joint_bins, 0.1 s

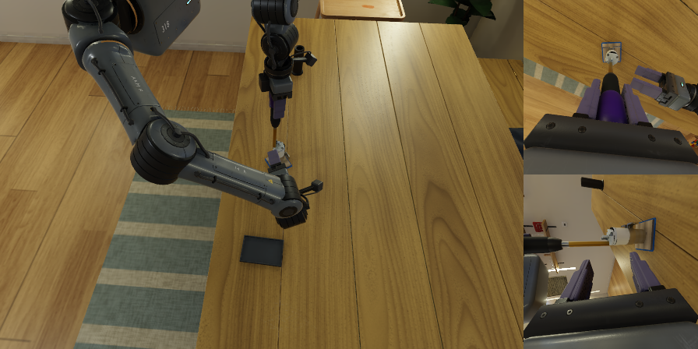R joints 77 41 -118 71 -37 74 -89, 437 -171 110, -46 83 -31, 38 -13 -92, 60. L joints 100 -4 -94 89 -85 10 38, 405 -94 248, 0 0 -100, 57 -82 0, 35. Torso joints 734. Base. Camera 617 -759 918, -21 54 -81, 93 36 0

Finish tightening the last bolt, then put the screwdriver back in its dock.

128 128 128 128 128 128 128 162 129 128 129 128 127 129 128 68 128 128 128 128
